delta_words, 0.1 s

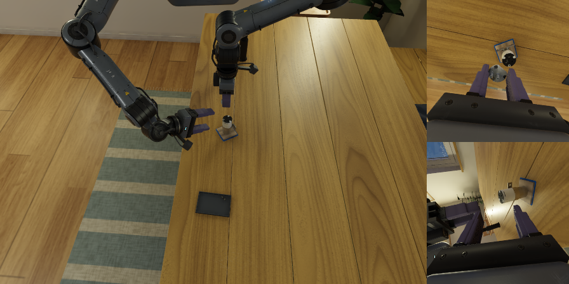R -22 792 663, 79 36 49, -27 93 -25, 60. L 47 758 730, 2 100 0, -6 0 -100, 36. Base. Camera 918, 0 81 58, 100 0 0

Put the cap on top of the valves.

R near 1 tipaway 0 L right 2 up 3 near 9 ccw 16 tipright 1 close 3 B500500500
